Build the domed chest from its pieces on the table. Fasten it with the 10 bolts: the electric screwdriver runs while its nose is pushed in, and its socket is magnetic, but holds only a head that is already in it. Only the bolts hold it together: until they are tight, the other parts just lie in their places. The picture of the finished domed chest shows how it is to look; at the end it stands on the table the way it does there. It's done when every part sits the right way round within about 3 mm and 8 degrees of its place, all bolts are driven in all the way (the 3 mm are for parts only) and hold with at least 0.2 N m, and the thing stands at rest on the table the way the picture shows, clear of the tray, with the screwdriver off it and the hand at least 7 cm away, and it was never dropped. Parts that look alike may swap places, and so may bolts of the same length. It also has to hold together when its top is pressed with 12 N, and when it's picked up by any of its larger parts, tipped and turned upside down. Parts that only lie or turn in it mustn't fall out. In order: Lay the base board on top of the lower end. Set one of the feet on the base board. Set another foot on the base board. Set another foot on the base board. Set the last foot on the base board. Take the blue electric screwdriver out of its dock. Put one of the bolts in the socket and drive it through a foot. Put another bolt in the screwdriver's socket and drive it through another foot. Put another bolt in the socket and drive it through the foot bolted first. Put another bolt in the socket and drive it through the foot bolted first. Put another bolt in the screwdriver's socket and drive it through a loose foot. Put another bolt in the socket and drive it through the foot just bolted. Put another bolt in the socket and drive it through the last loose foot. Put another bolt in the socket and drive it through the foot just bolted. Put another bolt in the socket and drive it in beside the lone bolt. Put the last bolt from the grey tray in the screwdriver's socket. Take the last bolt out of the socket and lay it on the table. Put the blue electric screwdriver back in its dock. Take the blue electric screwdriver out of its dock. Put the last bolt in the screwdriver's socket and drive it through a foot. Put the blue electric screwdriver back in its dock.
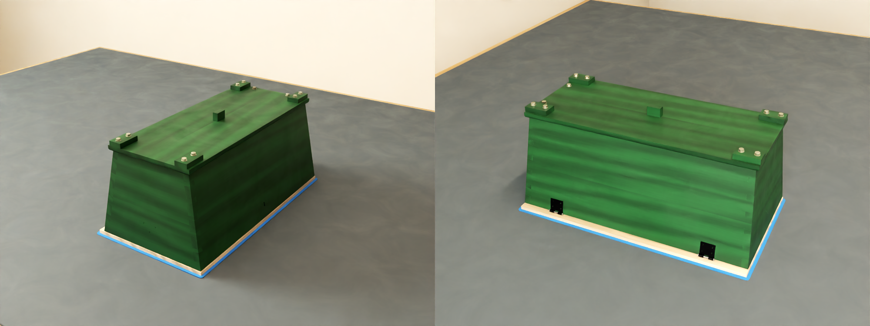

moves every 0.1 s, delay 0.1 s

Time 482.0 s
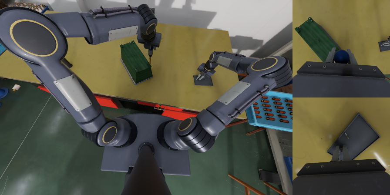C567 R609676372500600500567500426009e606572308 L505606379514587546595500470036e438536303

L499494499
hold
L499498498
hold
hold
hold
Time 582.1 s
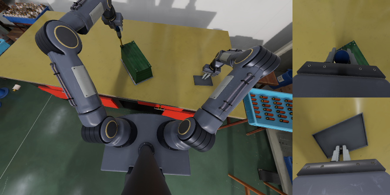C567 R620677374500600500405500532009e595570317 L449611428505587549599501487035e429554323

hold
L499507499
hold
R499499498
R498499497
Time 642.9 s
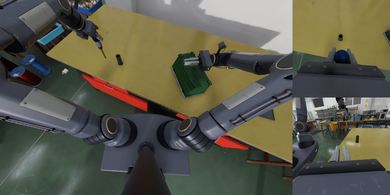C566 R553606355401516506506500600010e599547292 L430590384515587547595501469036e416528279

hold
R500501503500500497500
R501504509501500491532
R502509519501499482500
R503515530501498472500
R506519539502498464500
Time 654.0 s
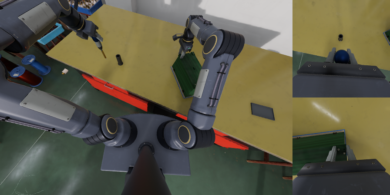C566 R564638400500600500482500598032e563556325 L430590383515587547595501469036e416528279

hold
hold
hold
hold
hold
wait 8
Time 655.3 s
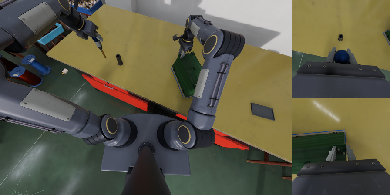C566 R564638400500600500478500598032e563556325 L430590384515587547595501469036e416528279

hold
hold
hold
hold
hold
R500499499
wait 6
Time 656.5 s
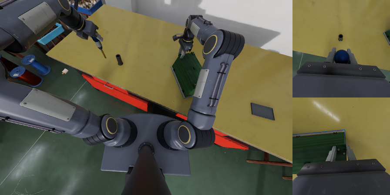C566 R564638400500600500478500598032e563556325 L430590384515587547595501469036e416528279

hold
hold
hold
hold
hold
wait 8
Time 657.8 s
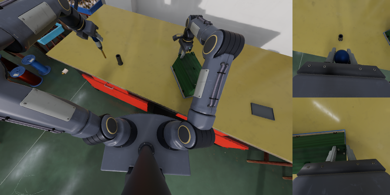C566 R564638400500600500478500598032e563556325 L430590384515587547595501469036e416528279

hold
hold
hold
hold
hold
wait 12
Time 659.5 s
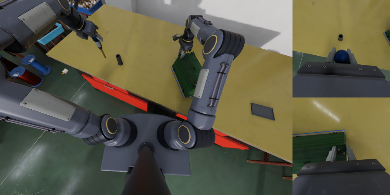C566 R564638400500600500478500598032e563556325 L430590384515587547595501469036e416528279

hold
R500499499500498500515
R500499499500498500509
hold
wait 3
R501499499
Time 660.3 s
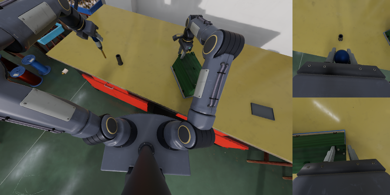C566 R564638400500600500477500597041e563556325 L430590384515587547595501469036e416528279

R501497499
R501494499500502500500
R500491499500505500500
R500491499500511500500
R500492499500520500500
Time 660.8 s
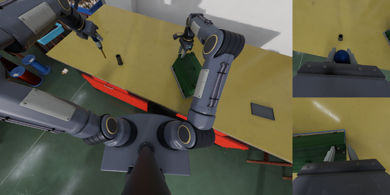C566 R564636400500600500480500598041e562556325 L430590384515587547595501469036e416528279

R500495499500527500500
R501498499501532500500
R501499499501535500500
R501499499500536500500
R500500499500536500500
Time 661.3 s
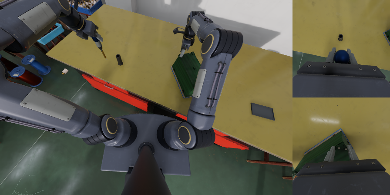C566 R564634400500600500532500595041e560554324 L430590383515587547595501469036e416528279

R500500499500537500500
R501500499500537500500
R501499499500537500500
R501499499500535500500
R500500499500533500500
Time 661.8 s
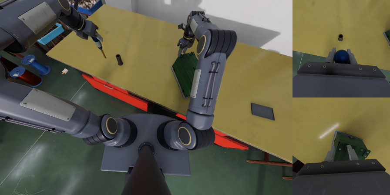C566 R564634401500600500585500552041e556555325 L430590384515587547595501469036e416528279

R500500498501528500487
R500499498501518500500
R501499499500510500500
hold
R501501499
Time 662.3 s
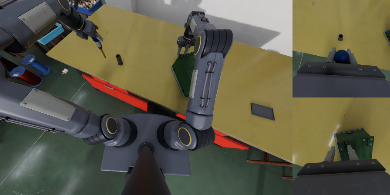C566 R564634400500600500599500512041e553555325 L430590384515587547595501469036e416528279

R500502498
R500504498
R500505499
R500505499
R500504499
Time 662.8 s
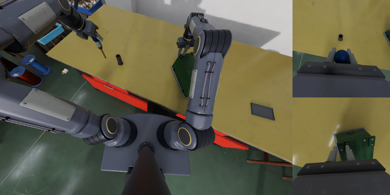C566 R564636400500600500599500511028e553555326 L430590384515587547595501469036e416528279

R501502499500500500472
hold
hold
hold
hold
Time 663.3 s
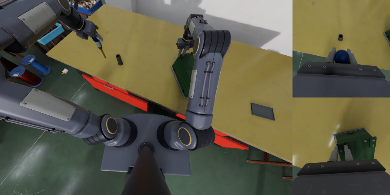C566 R564637400500600500599500511017e553556326 L430590384515587547595501469036e416528279

hold
hold
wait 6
R500499499500499500500
R500499498500498500500
R500499499500497500500
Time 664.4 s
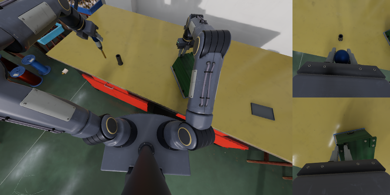C566 R564637400500600500599500511017e553556326 L430590383515587547595501469036e416528279

R500499499500497500500
R500499499500496500500
hold
R500499499500496500500
R500499499500495500500
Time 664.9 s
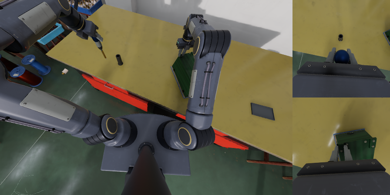C566 R564637400500600500599500514017e553556326 L430590383515587547595501469036e416528279

R500499499501495500500
R500499499501495500500
R500499498500495500500
R500499499500495500500
R500499499500495500500
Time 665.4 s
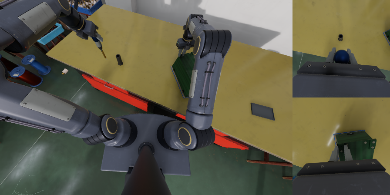C566 R564637400501600500598499518018e553555326 L430590384515587547595501469036e416528279

R500499499500495500500
hold
R500499499500495501500
hold
R500499499500495500500
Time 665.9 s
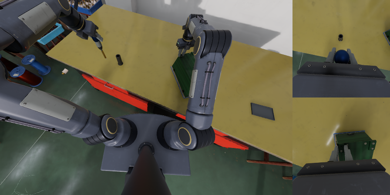C566 R564637400500600500597500522019e554556326 L430590383515587547595501469036e416528279

hold
hold
hold
hold
hold
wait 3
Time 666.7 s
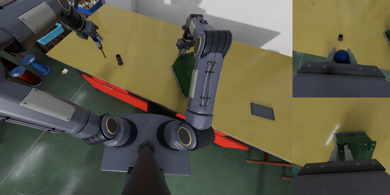C566 R564637401500600500597500524019e554556326 L430590384515587547595501469036e416528279

hold
hold
hold
hold
hold
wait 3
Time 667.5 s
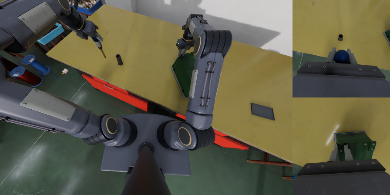C566 R564637401500600500597500524019e554556326 L430590384515587547595501469036e416528279

hold
hold
hold
hold
hold
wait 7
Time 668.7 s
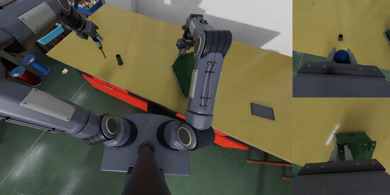C566 R564637401500600500597500525019e554556326 L430590384515587547595501469036e416528279

hold
hold
hold
hold
hold
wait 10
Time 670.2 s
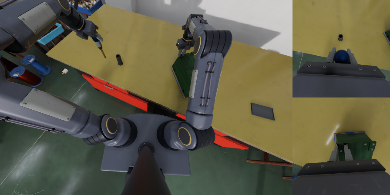C566 R564637401500600500597500525019e554556326 L430590384515587547595501469036e416528279

hold
hold
hold
hold
hold
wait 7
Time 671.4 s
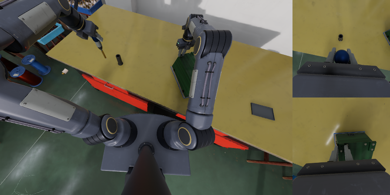C566 R564637401500600500597500525019e554556326 L430590384515587547595501469036e416528279

R500499498500497500500
R500499498500496500500
R500499498500495500500
R500499499500495500500
R500499499500495500500
R500499499500495500500
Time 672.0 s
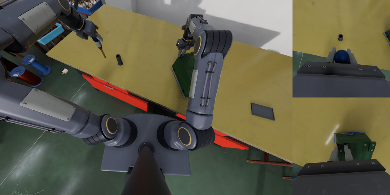C566 R564637400501600500596499527020e554555326 L430590383515587547595501469036e416528279

R500499499500495500500
R500499499500495500500
R500499499500495501500
R500499499500494501500
hold
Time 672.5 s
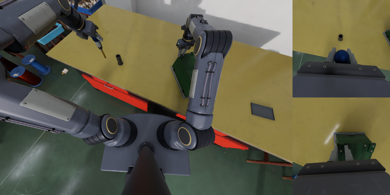C566 R564637400500600500595500531021e554556326 L430590383515587547595501469036e416528279

R500499499500495500500
R500499499501495500500
R500499499501495500500
R500499499500494500500
R500499499500494500500
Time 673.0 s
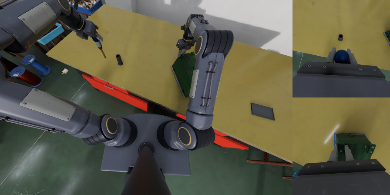C566 R564637400500600500594500535022e554555326 L430590383515587547595501469036e416528279

R500499499500495500500
R500499499500495500500
R500499498500494500500
R500499498500494500500
R500499498500495500500
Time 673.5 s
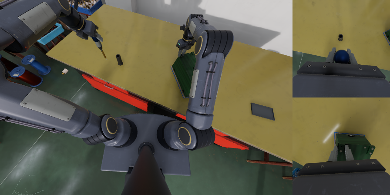C566 R564637401500600500592500539023e555555326 L430590384515587547595501469036e416528279

R500499499500495500500
R500499499500494500500
R500499499500494500500
R500499499500494500500
hold
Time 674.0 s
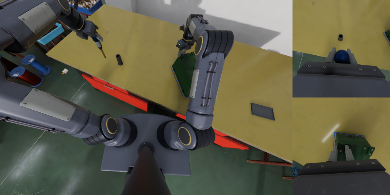C566 R564637400500600500590500543024e555555326 L430590383515587547595501469036e416528279

hold
hold
hold
hold
hold
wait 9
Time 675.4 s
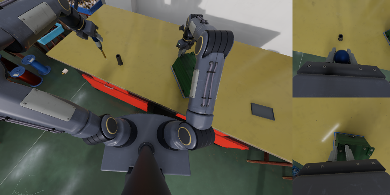C566 R564637400501600500590500544025e555556326 L430590384515587547595501469036e416528279

hold
hold
hold
hold
hold
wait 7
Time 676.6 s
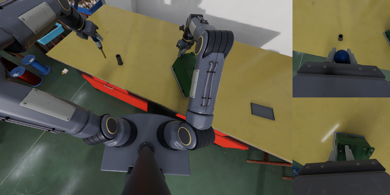C566 R564637400501600500590500544025e555556326 L430590384515587547595501469036e416528279

hold
hold
hold
hold
hold
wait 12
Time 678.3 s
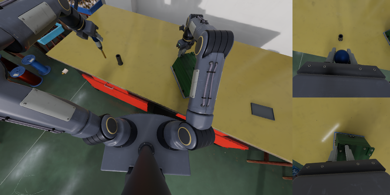C566 R564637400501600500590500545025e555556326 L430590384515587547595501469036e416528279

hold
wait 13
R500499499500496500515
R500499499500496500508
hold
hold
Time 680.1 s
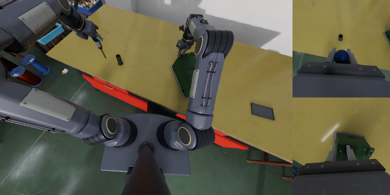C566 R564637401501600500589500546039e555556326 L430590384515587547595501469036e416528279

hold
hold
hold
R501498499
R501495499
R499489498501500501500
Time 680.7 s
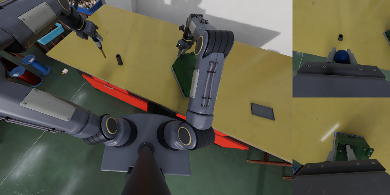C566 R564637401501600500588500548033e555556326 L430590384515587547595501469036e416528279

R498482497501499502477
R493477491501495508500
R487475483502489515500
R480479473505483523500
R473485466507479530500
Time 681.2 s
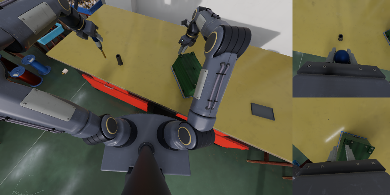C566 R560626396484599502581512558020e559549320 L430590383515587547595500469036e416528279

R469491462511477534500
R467495460514477536500
R468495460517479536500 L503495498
R469495460520480537500e544509482 L507491497500499500500
R470494461523484536500 L517486495
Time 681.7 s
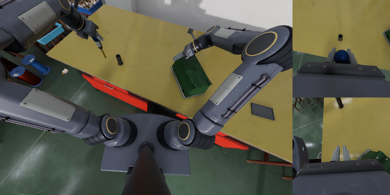C566 R542623375427568506534529589010e580542305 L431589383515587547595500469036e416528279

R470493462523487534500 L529485493500498500500
R469494467521491529500 L539487490500496500500
R470496474517494524500 L546491488500496500500
R476499483511496516500 L551493487500496500500
R485500492505498507500 L551494486500496500500
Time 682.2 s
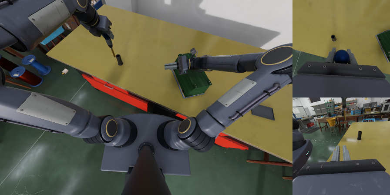C566 R526620359402519506507503600010e597552302 L451583379512587547597500475036e419526277

R492500496502500503500 L551494485500496500500
L548493486500496500500
L551494486500497499500
L551494486500496499500
L551494487500496500500
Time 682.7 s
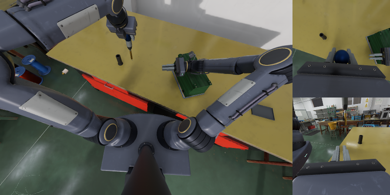C567 R524625358401515505505500600010e600559305 L479585372508587548599500483036e425530282

L552494487500496500500
L550496487500496500500
L550496486500496499500
L548496486500496499500
L545495487500496500500
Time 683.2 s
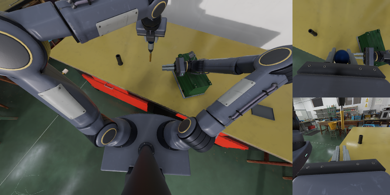C567 R524625358401515505505500600010e600559305 L508583365505587548600499491036e438530293

L537498490
L527502492501498500500
L515505495
L507504497
L502502498
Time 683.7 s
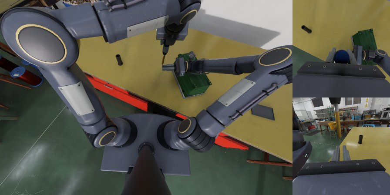C567 R524625358401515505505500600010e600559305 L524584362502587549600500495036e452532298

hold
L499499499
hold
hold
hold
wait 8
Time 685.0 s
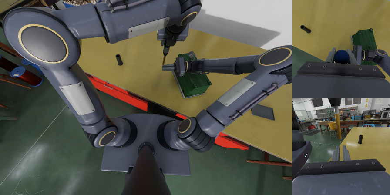C567 R524625358401515505505500600010e600559305 L524585362502587549600500495036e452532298

hold
hold
hold
hold
hold
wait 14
